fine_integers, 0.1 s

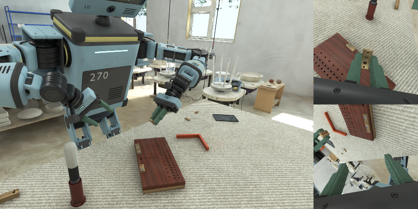R 304 -160 985, 1 72 -69, -40 -63 -66, 70. L 411 15 951, 0 -78 -63, -100 1 -1, 16. Base. Camera 909 -492 1303, -64 67 -37, 71 70 4
30373,-16005,98480,-22918,4892,1969,7015,41116,1503,95105,16799,-17012,8092,1615,0,0,0

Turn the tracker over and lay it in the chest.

29759,-20277,97393,-23758,8231,2700,7015,42075,-792,92765,19724,-16002,5852,0,0,1,-1
